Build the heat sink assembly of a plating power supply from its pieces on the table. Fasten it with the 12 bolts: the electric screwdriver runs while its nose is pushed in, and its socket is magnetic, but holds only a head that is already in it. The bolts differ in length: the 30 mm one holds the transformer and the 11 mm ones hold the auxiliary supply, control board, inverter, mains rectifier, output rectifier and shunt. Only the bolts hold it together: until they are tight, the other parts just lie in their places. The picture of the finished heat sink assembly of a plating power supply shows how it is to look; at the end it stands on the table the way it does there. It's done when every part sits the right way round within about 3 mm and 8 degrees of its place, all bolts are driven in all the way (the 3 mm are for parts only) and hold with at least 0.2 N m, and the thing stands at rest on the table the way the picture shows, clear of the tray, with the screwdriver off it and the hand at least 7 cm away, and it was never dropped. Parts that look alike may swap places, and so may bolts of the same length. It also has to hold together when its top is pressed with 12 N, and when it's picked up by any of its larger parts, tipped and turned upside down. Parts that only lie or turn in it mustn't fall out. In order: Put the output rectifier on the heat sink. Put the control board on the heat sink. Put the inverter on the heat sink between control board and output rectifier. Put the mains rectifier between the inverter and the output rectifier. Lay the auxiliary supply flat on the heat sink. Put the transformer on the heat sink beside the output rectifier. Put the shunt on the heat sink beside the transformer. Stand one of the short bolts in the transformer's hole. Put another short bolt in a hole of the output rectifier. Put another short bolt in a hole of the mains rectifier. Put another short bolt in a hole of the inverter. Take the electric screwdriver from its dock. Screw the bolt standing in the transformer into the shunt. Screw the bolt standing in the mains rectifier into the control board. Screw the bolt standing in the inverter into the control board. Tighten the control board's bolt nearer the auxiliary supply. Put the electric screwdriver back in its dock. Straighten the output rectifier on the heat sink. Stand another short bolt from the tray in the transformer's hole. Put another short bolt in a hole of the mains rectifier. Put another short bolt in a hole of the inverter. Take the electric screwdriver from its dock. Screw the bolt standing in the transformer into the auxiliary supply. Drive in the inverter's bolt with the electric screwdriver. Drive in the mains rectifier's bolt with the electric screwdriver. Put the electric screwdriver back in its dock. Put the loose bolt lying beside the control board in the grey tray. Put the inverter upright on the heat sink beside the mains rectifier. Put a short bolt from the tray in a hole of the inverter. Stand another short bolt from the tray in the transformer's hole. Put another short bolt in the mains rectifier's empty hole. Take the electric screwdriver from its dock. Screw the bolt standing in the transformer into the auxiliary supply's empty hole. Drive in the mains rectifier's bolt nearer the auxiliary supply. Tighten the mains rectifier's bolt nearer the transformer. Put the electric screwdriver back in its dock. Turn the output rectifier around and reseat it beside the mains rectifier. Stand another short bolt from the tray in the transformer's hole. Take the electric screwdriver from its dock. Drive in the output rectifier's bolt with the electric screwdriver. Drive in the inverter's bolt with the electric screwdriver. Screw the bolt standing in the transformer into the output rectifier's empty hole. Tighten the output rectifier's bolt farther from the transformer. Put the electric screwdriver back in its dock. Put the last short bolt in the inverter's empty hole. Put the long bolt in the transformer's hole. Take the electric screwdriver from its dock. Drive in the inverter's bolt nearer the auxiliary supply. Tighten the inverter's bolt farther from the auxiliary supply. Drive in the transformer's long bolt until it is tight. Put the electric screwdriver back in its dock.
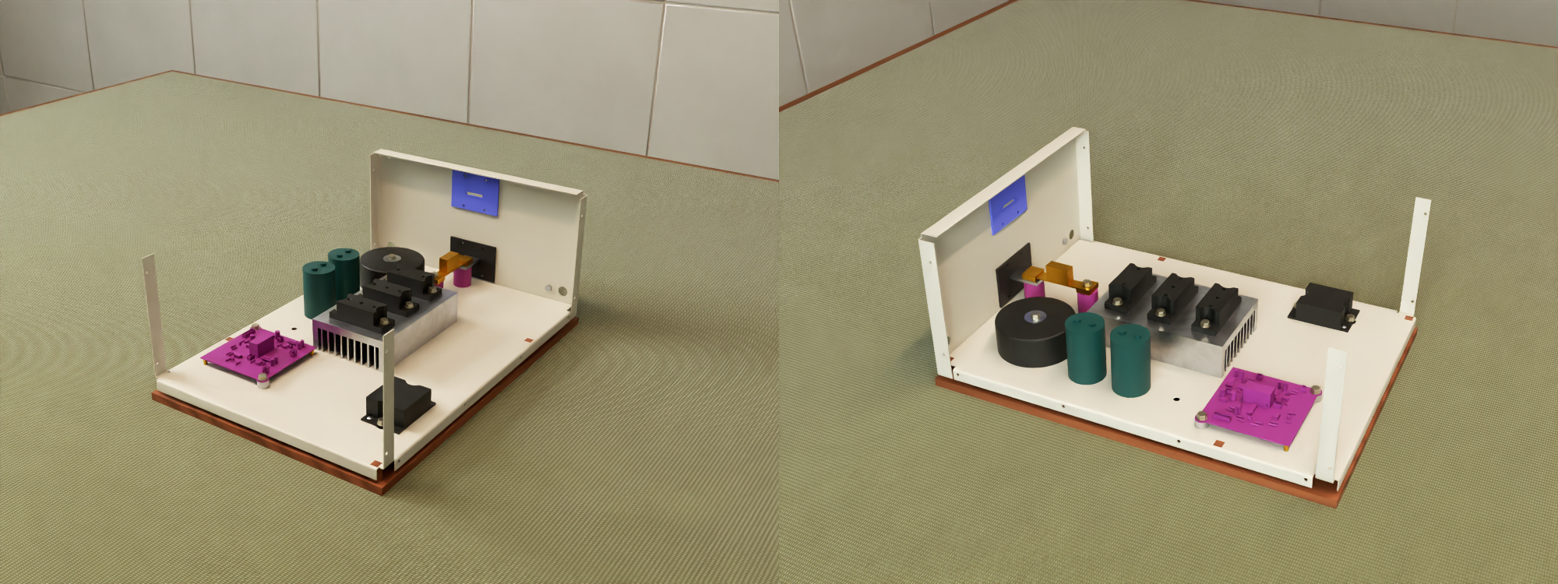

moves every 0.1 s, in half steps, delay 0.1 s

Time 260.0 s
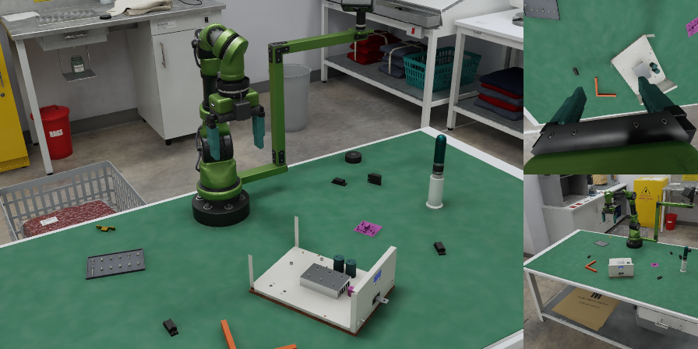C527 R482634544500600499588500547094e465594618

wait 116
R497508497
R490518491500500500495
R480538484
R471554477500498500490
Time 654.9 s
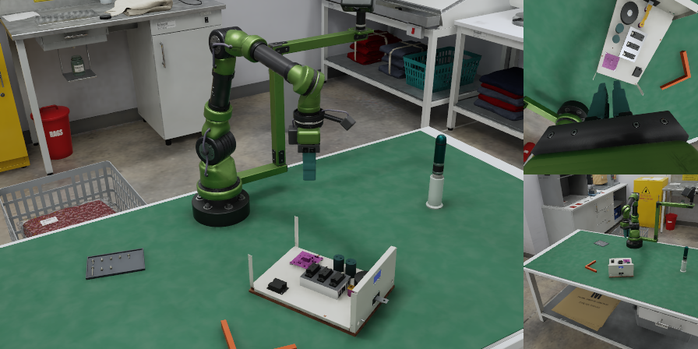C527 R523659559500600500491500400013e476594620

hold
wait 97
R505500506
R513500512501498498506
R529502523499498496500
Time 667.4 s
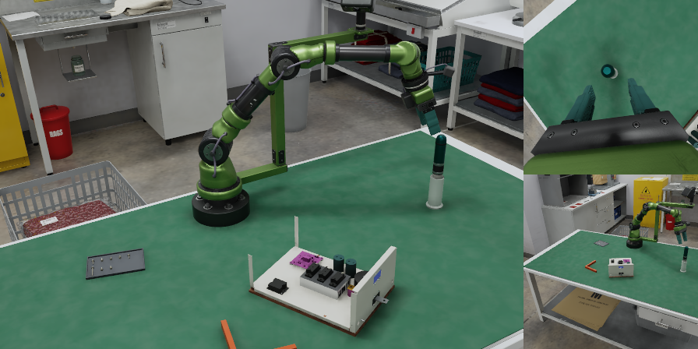C527 R612661630537593504511500401060e512611627

R507500504
hold
hold
R498500499
hold
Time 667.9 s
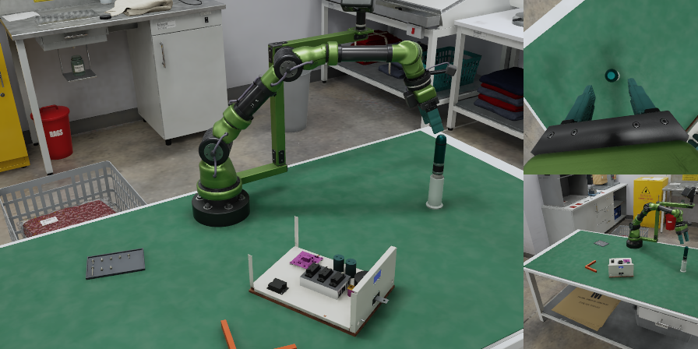C527 R613661632538593504511500401060e513612628

hold
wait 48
R502502501
R504508499499500502500
R509518498499500504500
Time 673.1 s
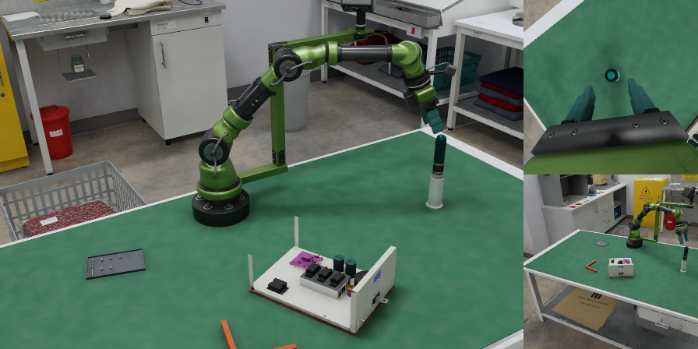C527 R613661632538593504511500401060e513612628

R517534499499500510500
R523546499498500512491
R525558501498500514500e554562495
R522560503497500516484
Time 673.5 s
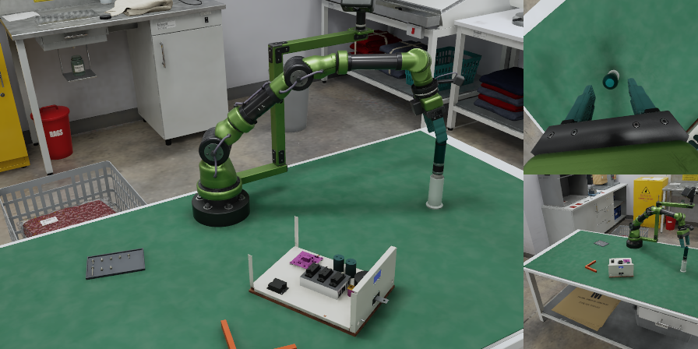C527 R617669631531595503511500401059e520619629

R519560499500500515500
R514554502500498513500
R508546500500500508500
R504536501498500506500
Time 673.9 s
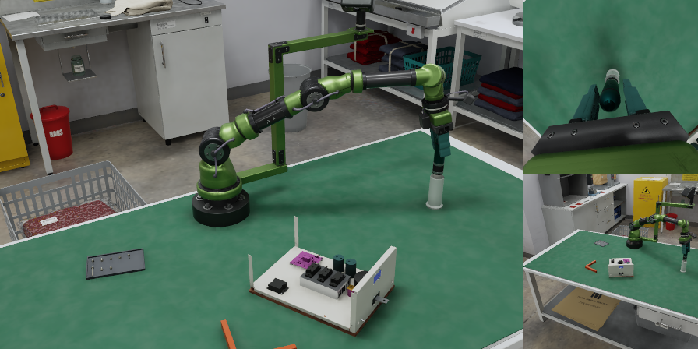C527 R621681632520598503511500401044e530633629

R504524501499500504500
R502514499
hold
R500500500
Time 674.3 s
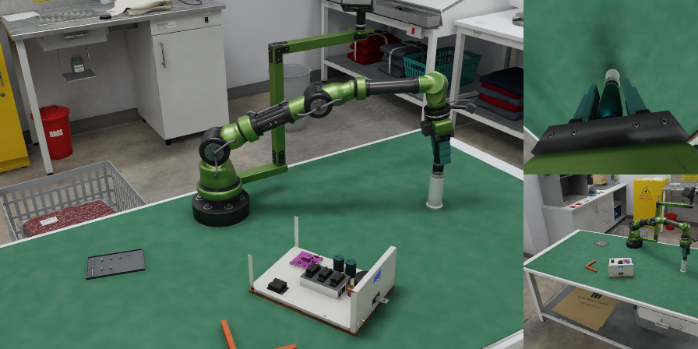C527 R621686632518598502511500401044e533638630

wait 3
R500500500500500500460
R500500500500500500460
R500500500500500500460
hold
